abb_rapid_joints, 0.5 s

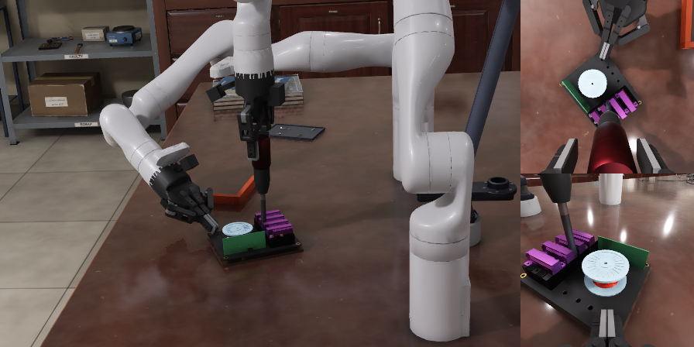R joints -3 87 -56 49 7 88 117, 491 -11 797, -68 52 -52, 60 80 2, 0. L joints 88 38 70 96 -36 73 -176, 374 14 971, 1 2 -100, -25 -97 -2, 57. Camera 175 1571 1524, 12 -92 -36, -99 -10 -7
T_ROB_R: MoveAbsJ [-3.1,86.8,-55.5,49.4,6.8,88.2,117.4], vmax, fine, tool0;
T_ROB_R: g_MoveTo 0.0;
T_ROB_L: MoveAbsJ [88.1,37.8,69.9,96.1,-35.8,72.9,-176.2], vmax, fine, tool0;
T_ROB_L: g_MoveTo 56.7;

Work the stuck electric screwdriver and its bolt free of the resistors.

T_ROB_R: MoveAbsJ [-3.1,87.3,-54.7,49.7,7.7,87.5,117.2], vmax, fine, tool0;
T_ROB_L: MoveAbsJ [85.8,34.5,63.6,96.4,-31.6,69.6,-156.6], vmax, fine, tool0;
